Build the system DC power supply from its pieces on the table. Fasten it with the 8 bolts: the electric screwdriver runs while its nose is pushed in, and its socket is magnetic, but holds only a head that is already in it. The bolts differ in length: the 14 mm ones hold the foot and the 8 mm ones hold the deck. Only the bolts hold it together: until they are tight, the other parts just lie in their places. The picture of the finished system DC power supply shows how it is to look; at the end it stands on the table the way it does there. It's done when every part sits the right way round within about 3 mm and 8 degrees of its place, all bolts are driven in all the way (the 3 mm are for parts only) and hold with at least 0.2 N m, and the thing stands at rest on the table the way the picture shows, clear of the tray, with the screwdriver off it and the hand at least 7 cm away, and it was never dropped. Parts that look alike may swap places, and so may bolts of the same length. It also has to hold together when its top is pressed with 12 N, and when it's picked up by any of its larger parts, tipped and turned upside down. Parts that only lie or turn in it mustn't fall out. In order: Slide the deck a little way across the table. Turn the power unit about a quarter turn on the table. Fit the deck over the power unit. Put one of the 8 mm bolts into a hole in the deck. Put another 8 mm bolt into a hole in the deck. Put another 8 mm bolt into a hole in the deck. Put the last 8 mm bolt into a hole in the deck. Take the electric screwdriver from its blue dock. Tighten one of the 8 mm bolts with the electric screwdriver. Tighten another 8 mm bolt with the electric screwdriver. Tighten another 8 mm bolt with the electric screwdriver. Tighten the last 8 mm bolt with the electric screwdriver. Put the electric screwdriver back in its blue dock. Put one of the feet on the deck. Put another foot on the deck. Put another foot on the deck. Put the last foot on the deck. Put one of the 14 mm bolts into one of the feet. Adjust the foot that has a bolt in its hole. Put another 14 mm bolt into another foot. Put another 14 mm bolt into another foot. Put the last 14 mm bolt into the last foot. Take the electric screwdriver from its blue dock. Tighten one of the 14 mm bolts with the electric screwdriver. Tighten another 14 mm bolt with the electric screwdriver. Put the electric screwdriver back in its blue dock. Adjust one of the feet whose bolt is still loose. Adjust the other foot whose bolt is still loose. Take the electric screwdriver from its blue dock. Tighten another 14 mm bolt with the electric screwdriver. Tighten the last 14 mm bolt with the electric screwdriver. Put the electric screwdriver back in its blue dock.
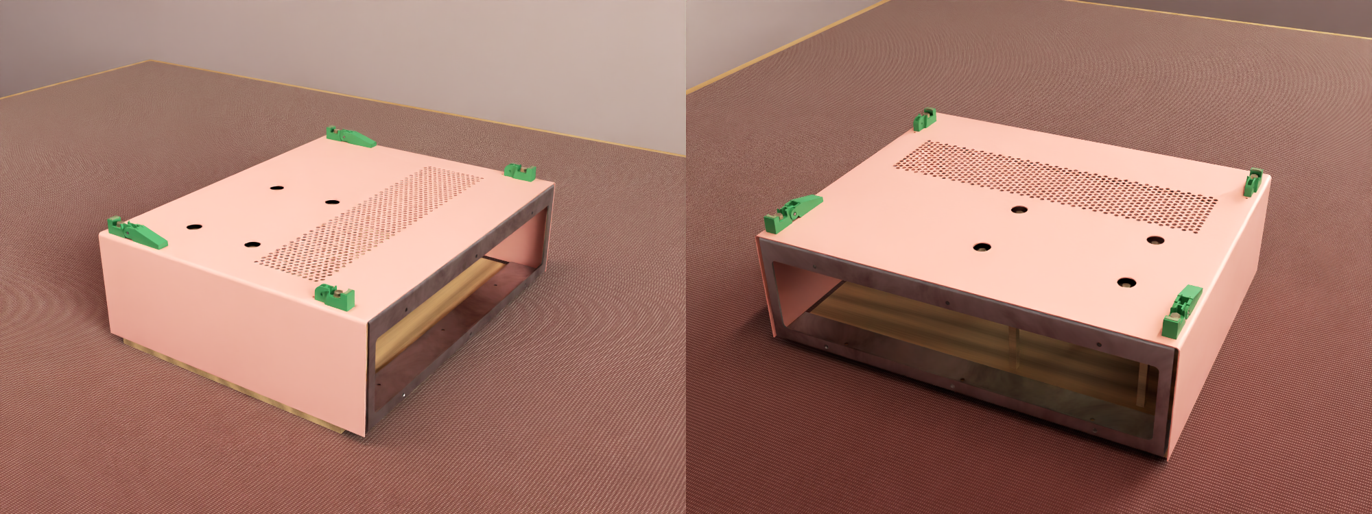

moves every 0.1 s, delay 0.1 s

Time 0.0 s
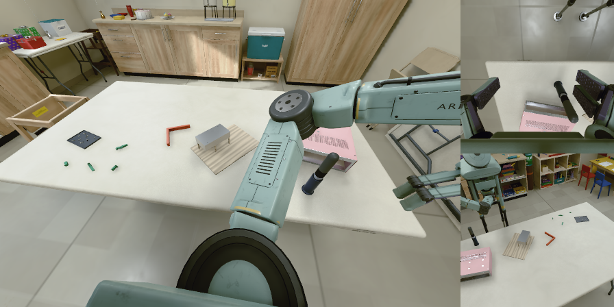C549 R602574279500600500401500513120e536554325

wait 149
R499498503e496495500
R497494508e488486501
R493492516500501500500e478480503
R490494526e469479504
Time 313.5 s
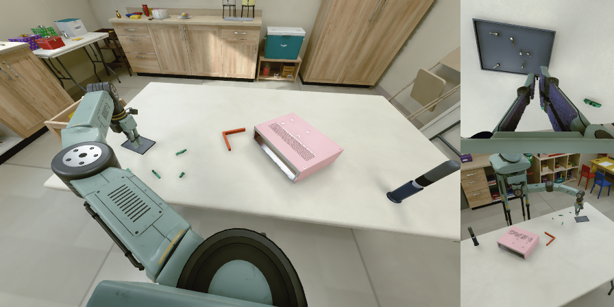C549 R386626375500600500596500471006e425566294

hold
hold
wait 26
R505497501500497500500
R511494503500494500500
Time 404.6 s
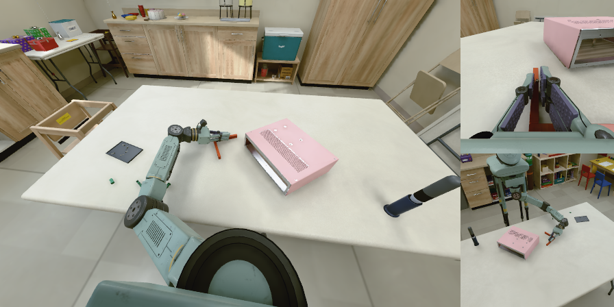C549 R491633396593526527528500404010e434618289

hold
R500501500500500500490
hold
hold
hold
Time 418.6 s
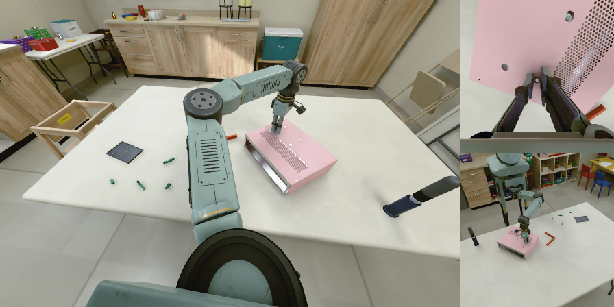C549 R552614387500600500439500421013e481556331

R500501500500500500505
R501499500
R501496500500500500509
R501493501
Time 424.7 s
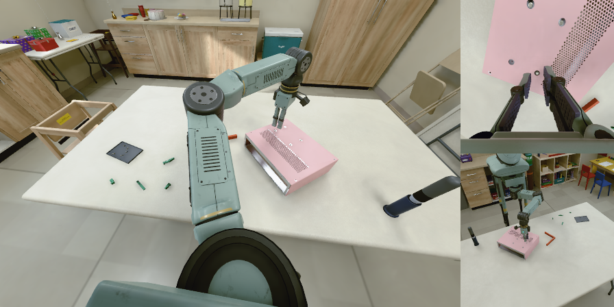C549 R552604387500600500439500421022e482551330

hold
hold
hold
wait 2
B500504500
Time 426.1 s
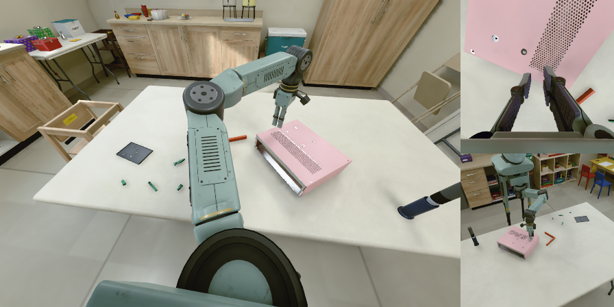C549 R552603387500600500439500421022e482551330

hold
hold
hold
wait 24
R495498500500499500500
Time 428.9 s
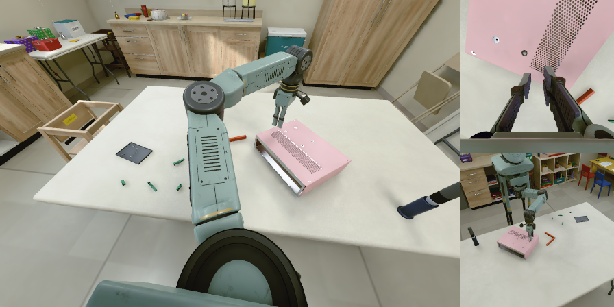C549 R552603387500600500439500421022e482551330

R489496499500497500500
R478494498500493500500
R469494498500490500504
R460495498500489500500
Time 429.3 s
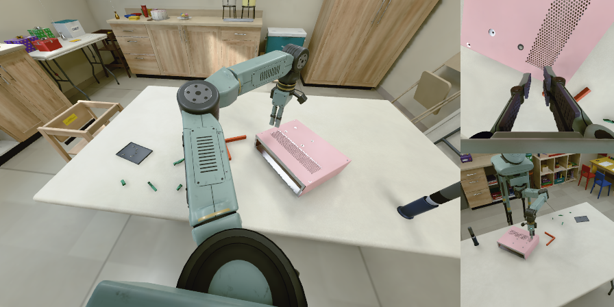C549 R545602386500600500445500416022e475549327

R453498496500487500500
R450499495499486500500
R449499496499486500500
R449499496499486500500
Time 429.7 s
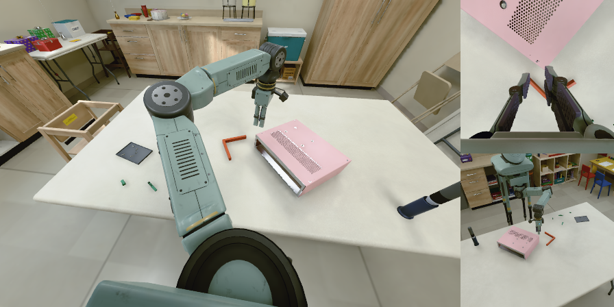C549 R525600384501600500463500407026e458548320

R449499495500486500500
R449500494500486501503
R451500493499486501500
R452500494499486500500
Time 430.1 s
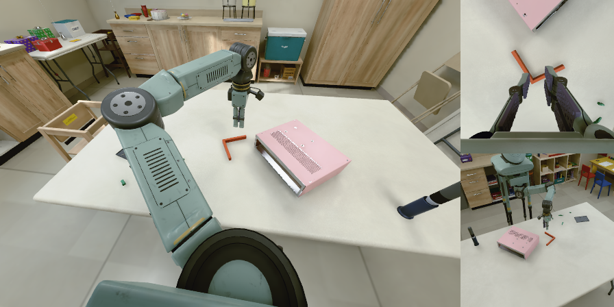C549 R502600382500600501484501401029e445547310

R451499495500486500497
R452500496500486500500
R449502496499486501500
R449502496499486501500
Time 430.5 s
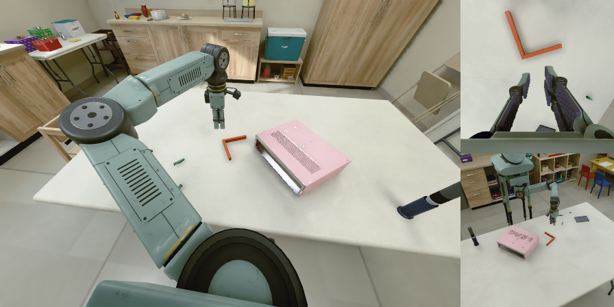C549 R480600380501600500506500400026e435547300

R452500497500486500500
R451499497500486500500
R450501496500486500500
R451501495500486501504
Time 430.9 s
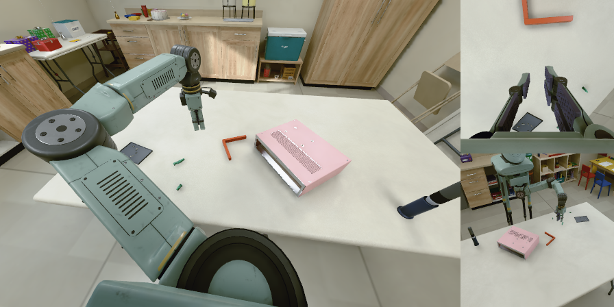C549 R458600378501600500527500404026e428547291

R452499495500486501500
R452498495500486500500
R450499496500486500500
R450501496500487501500
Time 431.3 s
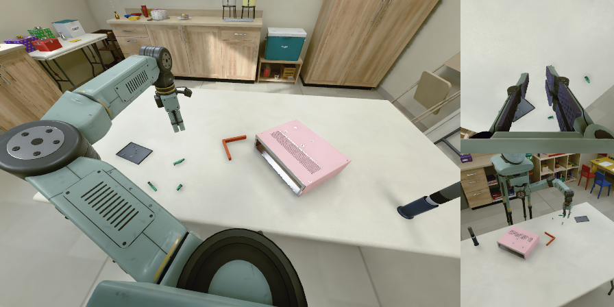C549 R437600376501600500547500412030e425548286

R450501496500486501500
R451501496500486500500
R451501496500486500500
R452505495500486501500
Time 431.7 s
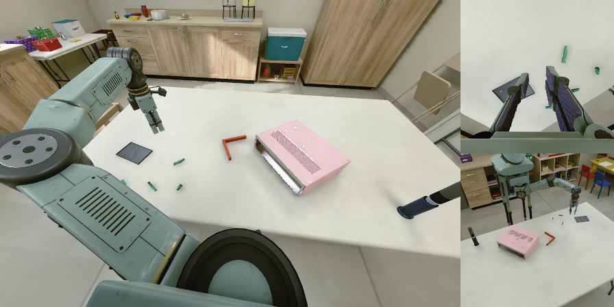C549 R414601374501600500565499424030e423550284

R453511495500485501500
R457520495500484501500
R462530497500484501500
R468538498500485501500
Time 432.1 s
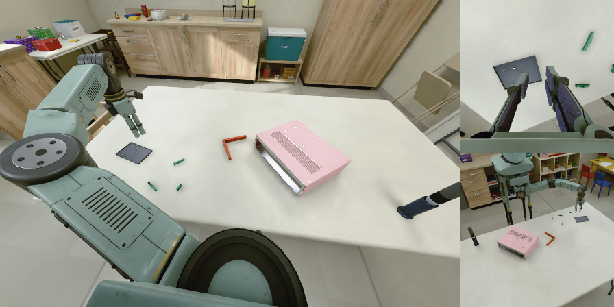C549 R394607371501600500581499441030e423556287

R475542498500485501500
R481541498500487501500
R484536500500489501500
R488527500500492501500
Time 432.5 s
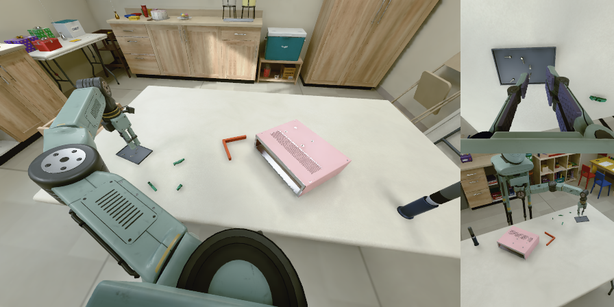C549 R383625370501600499592499460030e423566290

R493518500501495500500
R496509500501497500500
R499503500
hold
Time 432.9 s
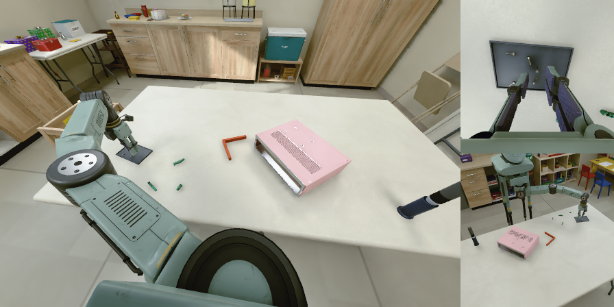C549 R380632370501600500594499467030e423568290

hold
hold
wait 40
R500500500500500500491
R500502500
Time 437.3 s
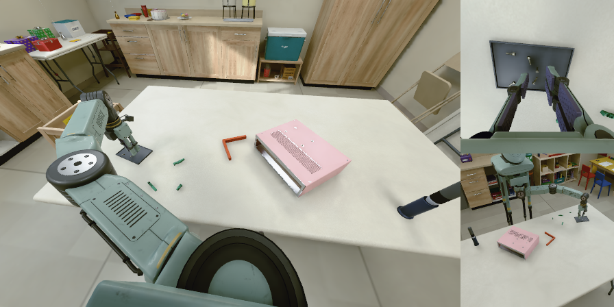C549 R381632370500600500594500467030e423568290

R500506500500501500483
R499510499
R499511499
R500509499
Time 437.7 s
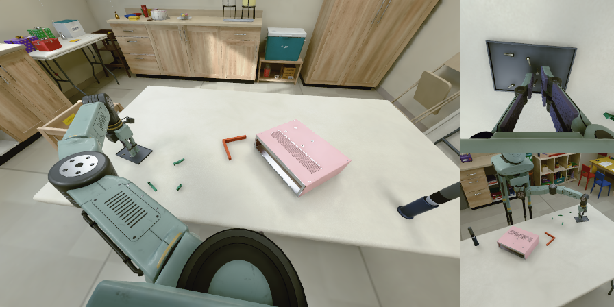C549 R380635370501600500594499466013e422570290

R501507500
R500504500
hold
R500502500500500500494
hold
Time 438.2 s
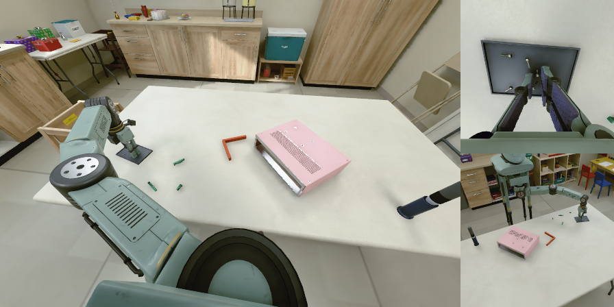C549 R380637370500600500594500466013e422571290

hold
hold
R500501500500500500497
hold
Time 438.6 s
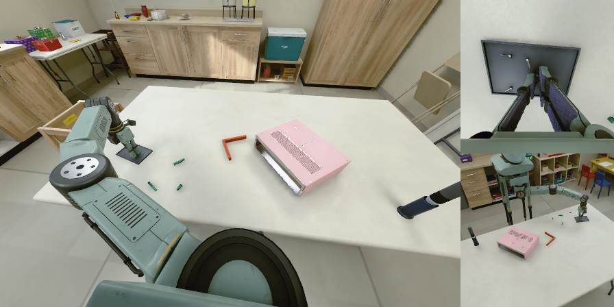C549 R380637370500600500594500466007e422571290

hold
hold
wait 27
R501496500
R503489499
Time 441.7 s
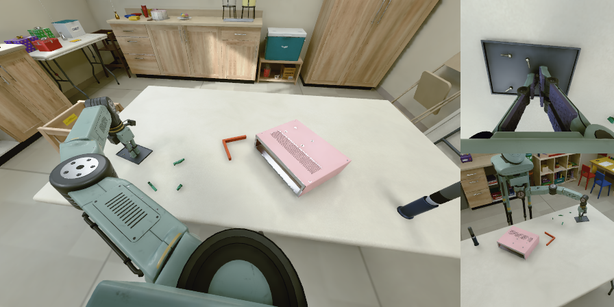C549 R380637370500600500594500466006e422571290

R508479495500502500500
R513472490500504500500
R518466486500506500500
R522462484500507500500
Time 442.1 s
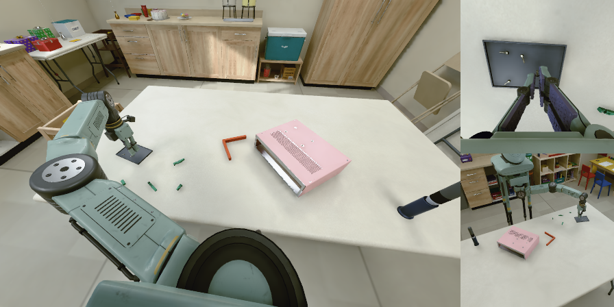C549 R385627367500600500593500462006e419563281

R526461482499507500500
R529464482499507499500
R532469481500507499500
R536474479500508499500e498477473
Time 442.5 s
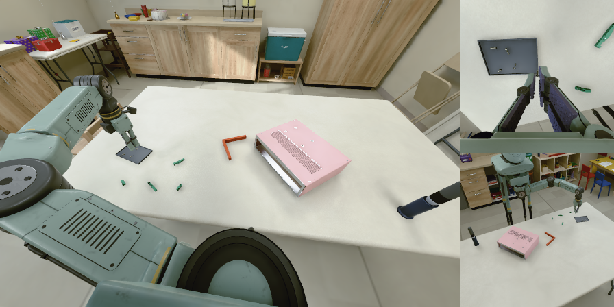C549 R397611359499600500588501452006e416552269

R539481478499508499500
R541489479499507499500
R543495478499507499500
R545497476499507499500
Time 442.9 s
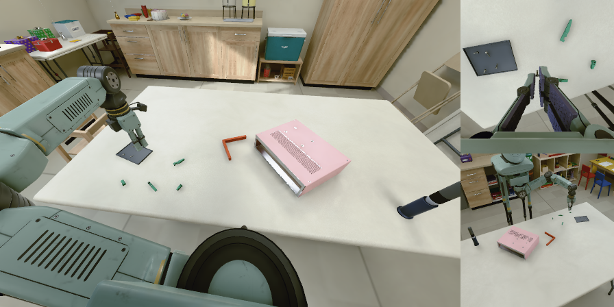C549 R414604350499600500582501442006e416545258

R545499477500507498500e498499481
R544500478500507498500e495510486
R544500480499507499500
R546500482499507499500
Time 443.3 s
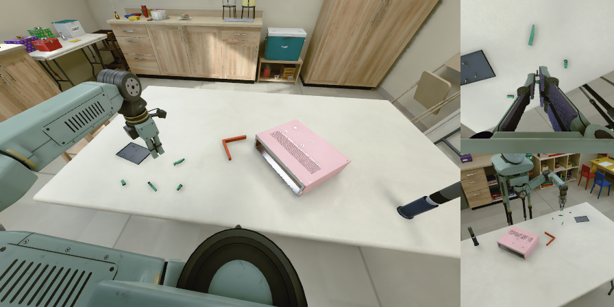C549 R434604340500600500575500434006e415546251

R547500488500508499500
R546500495500508499500
R545501508499508499500
R545501521499509499500
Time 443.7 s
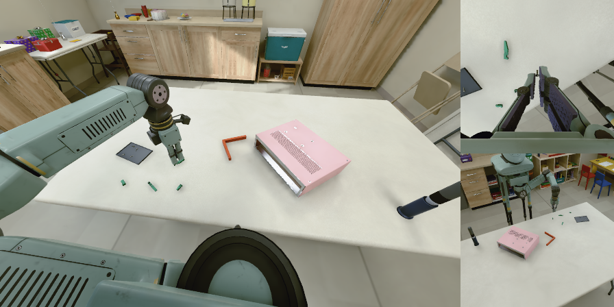C549 R454604335500600500567500426006e416544256

R540500530500508500500
R535498535500507500500
R531499536500507499500
R533501538501507499500
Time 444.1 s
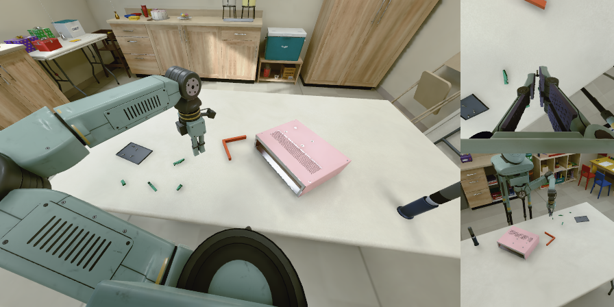C549 R471604349499600499558499418006e422543277

R533502538501507500500
R533501538501507500500
R531503537501507500500
R530507537501507500500
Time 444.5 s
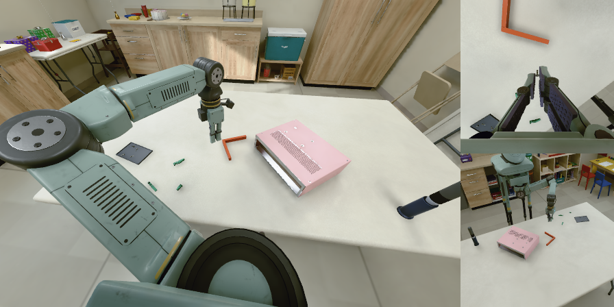C549 R485604366500600499549499413006e433545296

R528514538501507500500
R526519537501507500500
R523525535501508499500
R519531533501508500500
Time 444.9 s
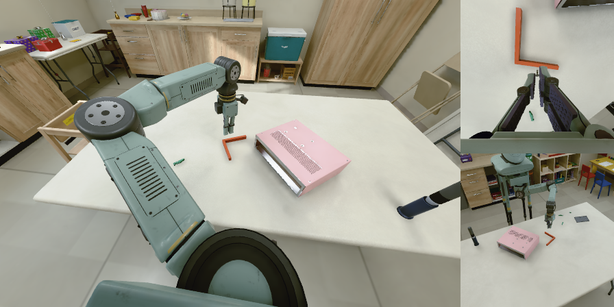C549 R497611382500600499538499408006e445551312

R515531529501506500500
R514526524501505500500
R509520518501504500500
R506515512501503500500
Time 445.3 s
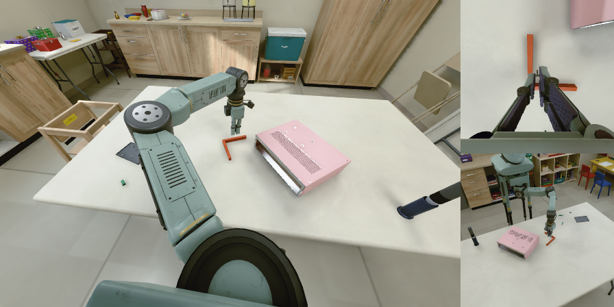C549 R504623394500600499530499405006e454559320

R502508507
hold
R500500500
hold
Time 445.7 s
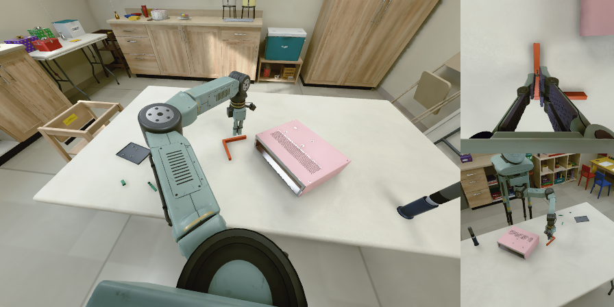C549 R506626396500600499528499404006e455560322

hold
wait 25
R500501500
R500505500
R499509499
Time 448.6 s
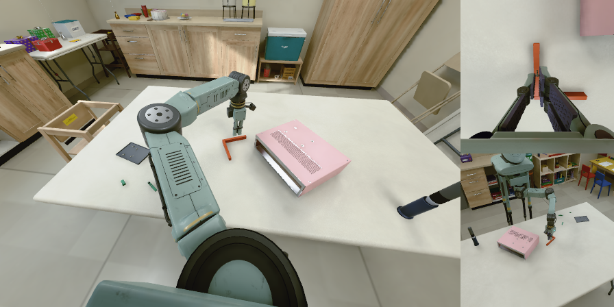C549 R505627396500600500528500404006e455561322

R499513499
R499514499
R499512500
R500509500
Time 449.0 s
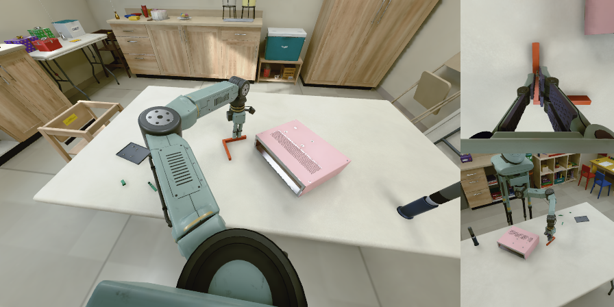C549 R505632396500600500528500404006e455563322

R500505500
R500502500500500500508
hold
hold
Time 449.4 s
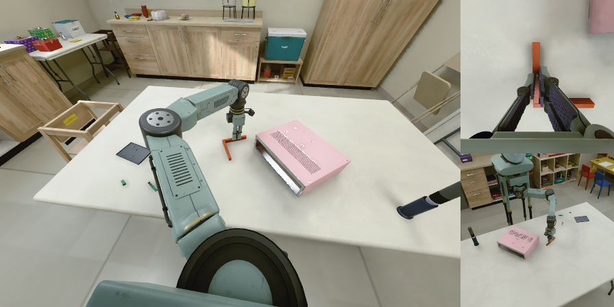C549 R505633396500600500528500404008e455564322

hold
hold
hold
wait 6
R501499500500500498500
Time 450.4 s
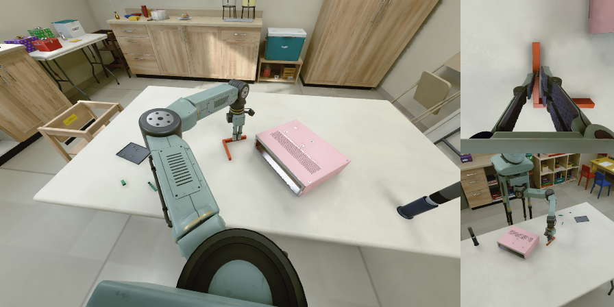C549 R505633396500600500528500404013e455564322

R501494500501500495500
R500492500504501488500
R499494500506500480500
R499498500507500474500
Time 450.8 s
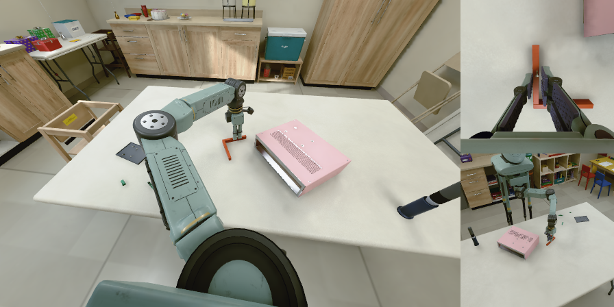C549 R505631396513599504528500404014e446567316

R499500500508500471500
R499500499509500470500
R498500499509500470500
R496502499509500469500
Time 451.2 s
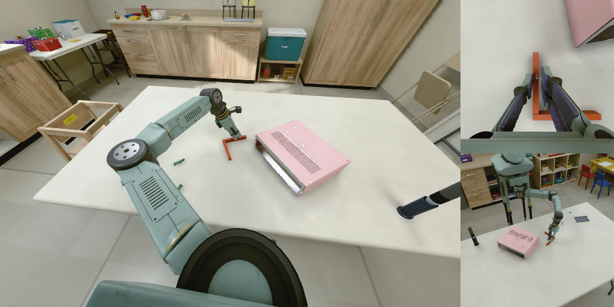C549 R505631396553583515528500404014e432586303

R495503499509500469500
R494504498509500470500
R494505498508500471500
R494505499507500475500
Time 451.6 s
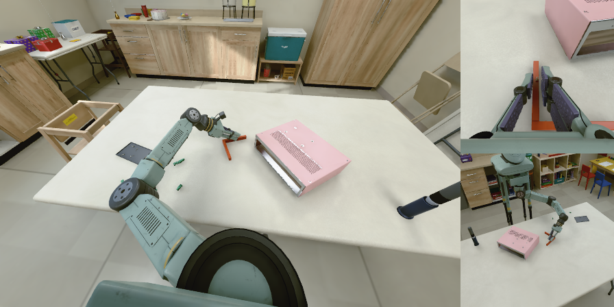C549 R503632395584549525528501404014e432612291

R496503499505500482500
R497502499503500489500
R499501499
hold
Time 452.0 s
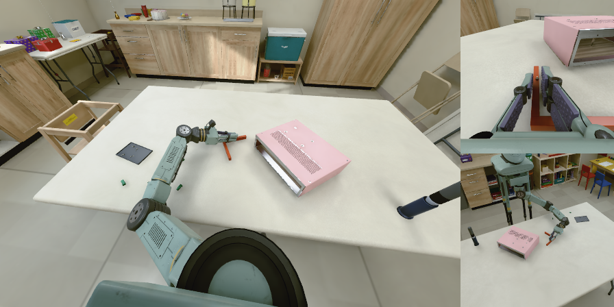C549 R501633395593526527528500404014e436622288

hold
hold
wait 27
R503501501
R505501502
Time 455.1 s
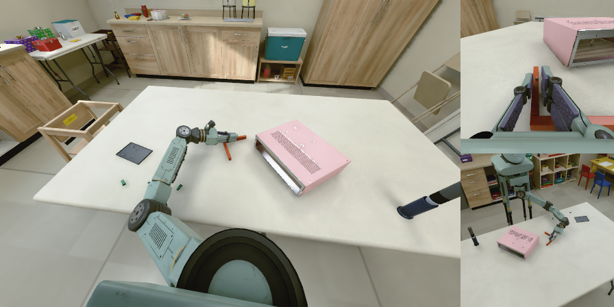C549 R501633395593526527528500404014e436622288

R505502502
R504502501
R503501501
hold
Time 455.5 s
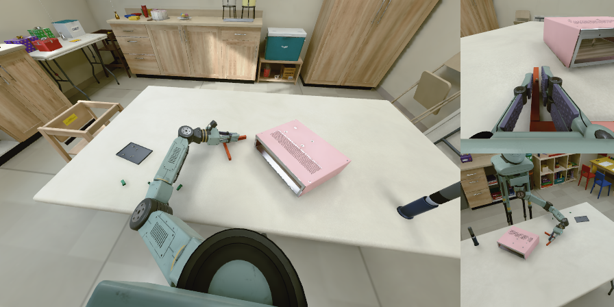C549 R503634395593526527528500404014e437622289

hold
R500500500500500500503
hold
R500500500500500500496
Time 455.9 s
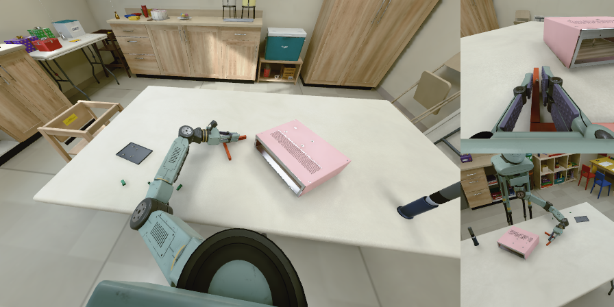C549 R503634395593526527528500404017e437622289

hold
hold
hold
hold
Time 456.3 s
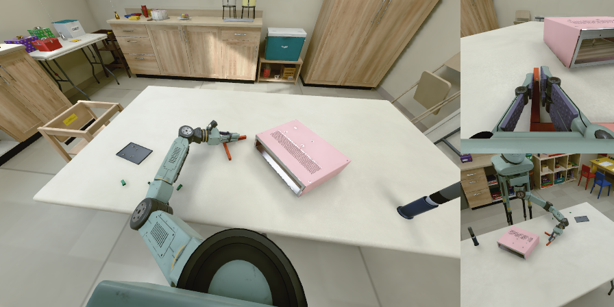C549 R503634395593526527528500404011e437622289

hold
R501501500
R501502500500500500503
R500502500500500500503
R500501500500500500497
R500501500
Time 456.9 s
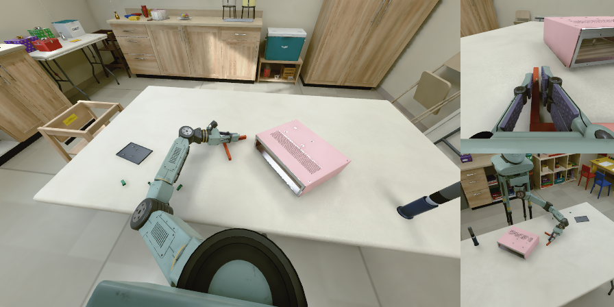C549 R503634395593526527528500404010e437622289

hold
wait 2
R500501500500500500490
hold
hold
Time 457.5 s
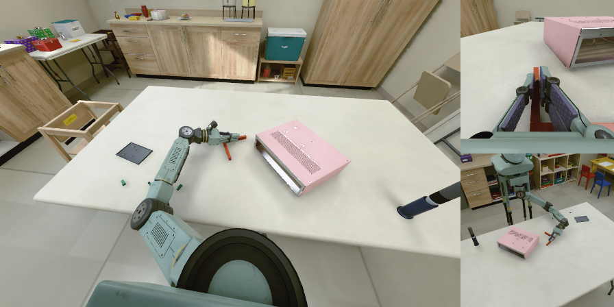C549 R504634395593526527528500404006e437623289

hold
hold
hold
hold
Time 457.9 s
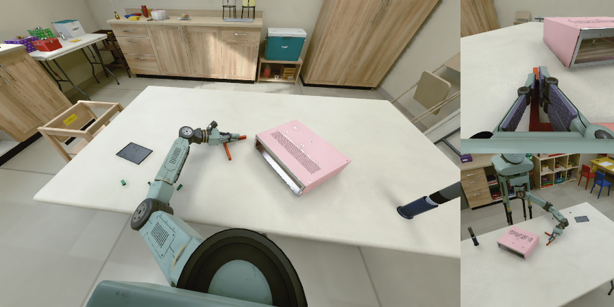C549 R504634395593526527528500404005e437623289

hold
hold
hold
hold
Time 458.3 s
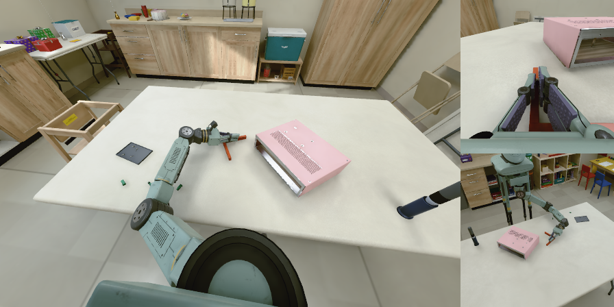C549 R504634395593526527528500404005e437623289

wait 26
R500498500
R500492500500500501500
R503483500499500504500
R509475500498499509500
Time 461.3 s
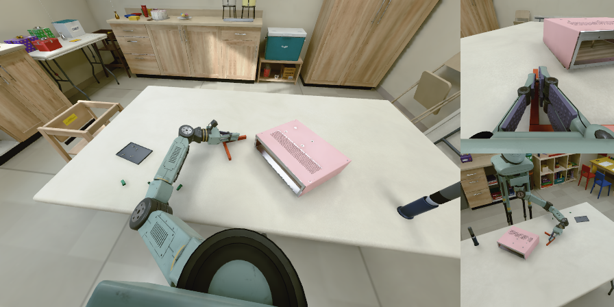C549 R504631395592529527528500404005e435620289

R514469500496499513500
R516463499495499515500
R520459499495498517500
R524458501494498519500
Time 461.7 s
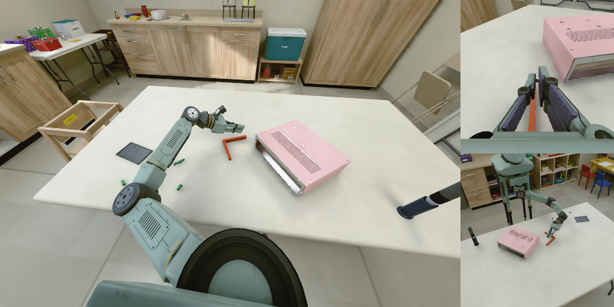C549 R511615395582550526530500405005e430599296

R529466500494499519500
R537476499494499520500
R542487498494498519500
R544496497494498518500
